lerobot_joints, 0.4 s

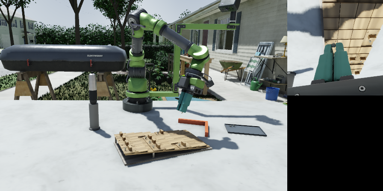R joints 6 36 56 104 -79 86 106, 378 172 117, 20 -32 -92, 85 52 0, 6. Camera 1157 4 359, -97 2 -24, 2 100 1
{"j1.pos": 6.5, "j2.pos": 35.8, "j3.pos": 56.1, "j4.pos": 104.2, "j5.pos": -79.4, "j6.pos": 85.8, "j7.pos": 105.7, "grip.pos": 7}

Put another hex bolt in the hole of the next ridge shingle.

{"j1.pos": 27.1, "j2.pos": 38.1, "j3.pos": 60.1, "j4.pos": 101.3, "j5.pos": -69.9, "j6.pos": 78.7, "j7.pos": 90.8, "grip.pos": 6}
